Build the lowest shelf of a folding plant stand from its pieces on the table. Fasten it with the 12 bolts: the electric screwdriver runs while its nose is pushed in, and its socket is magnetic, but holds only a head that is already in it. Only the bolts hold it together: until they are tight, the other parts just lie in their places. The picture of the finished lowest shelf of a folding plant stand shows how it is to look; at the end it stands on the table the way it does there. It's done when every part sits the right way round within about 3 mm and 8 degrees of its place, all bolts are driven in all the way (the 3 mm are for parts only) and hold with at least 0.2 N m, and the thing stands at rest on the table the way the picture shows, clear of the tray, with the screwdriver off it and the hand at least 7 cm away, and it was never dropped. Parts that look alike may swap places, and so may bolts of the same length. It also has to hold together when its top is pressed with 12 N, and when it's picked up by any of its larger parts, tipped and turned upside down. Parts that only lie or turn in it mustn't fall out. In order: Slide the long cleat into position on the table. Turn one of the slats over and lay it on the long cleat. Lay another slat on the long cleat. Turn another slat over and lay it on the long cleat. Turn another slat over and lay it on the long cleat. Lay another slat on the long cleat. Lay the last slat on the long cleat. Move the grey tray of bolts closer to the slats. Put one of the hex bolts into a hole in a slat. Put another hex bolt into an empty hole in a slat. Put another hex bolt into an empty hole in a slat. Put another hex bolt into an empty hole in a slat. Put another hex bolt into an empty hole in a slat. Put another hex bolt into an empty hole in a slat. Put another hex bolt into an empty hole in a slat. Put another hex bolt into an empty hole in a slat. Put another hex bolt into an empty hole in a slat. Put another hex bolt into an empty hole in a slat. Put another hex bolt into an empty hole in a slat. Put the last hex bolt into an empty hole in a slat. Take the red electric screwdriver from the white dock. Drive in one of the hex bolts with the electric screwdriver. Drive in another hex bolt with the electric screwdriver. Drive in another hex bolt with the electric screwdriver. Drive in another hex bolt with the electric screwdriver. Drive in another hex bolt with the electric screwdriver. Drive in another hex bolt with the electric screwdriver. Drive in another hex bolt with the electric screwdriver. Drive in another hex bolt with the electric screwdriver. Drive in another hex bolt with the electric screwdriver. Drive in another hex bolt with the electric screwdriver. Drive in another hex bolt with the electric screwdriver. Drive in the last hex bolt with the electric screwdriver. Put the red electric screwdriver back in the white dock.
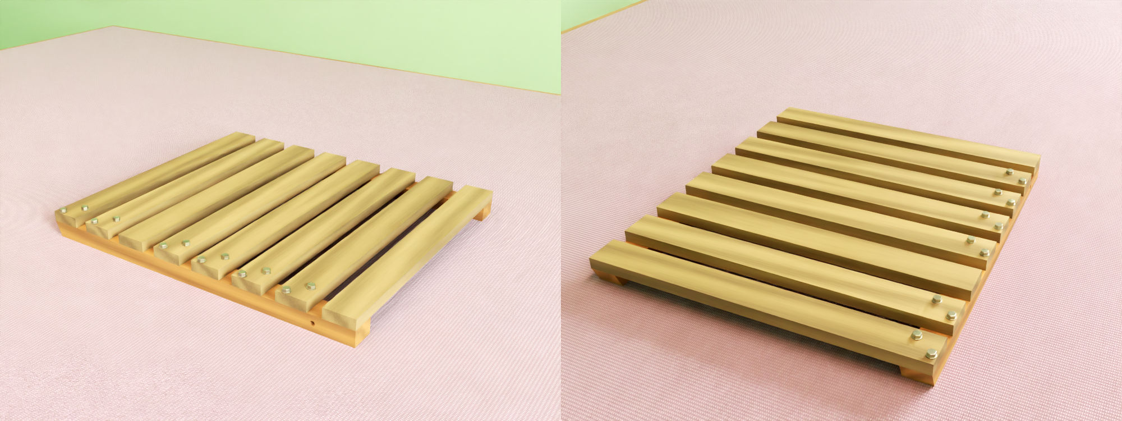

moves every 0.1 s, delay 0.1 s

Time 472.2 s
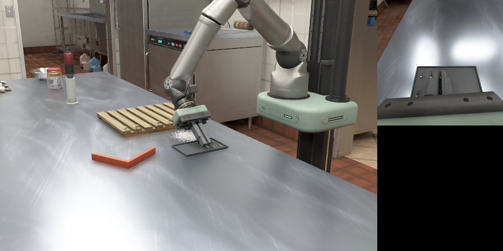C517 R511607550540566436415500447006e538497602

R489479517511501507500
R485483524514501509500
R483488526515501510500
R482493527516501510500
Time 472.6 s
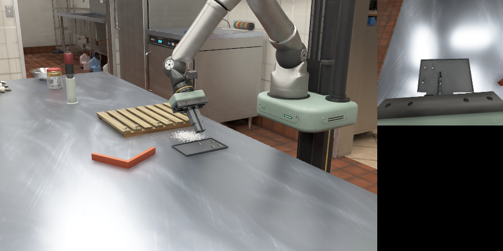C517 R505599558531579447414499449006e546488604

R482496528516501510500
R481499528516501510500e517495492
R481501527516501511500
R482501527517501511500
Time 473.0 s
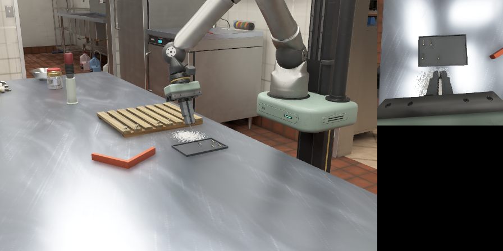C517 R497598570517593468414498450006e553484603

R482500528517502510500
R482500527516501510500
R482500527516501510500
R482501527517501510500
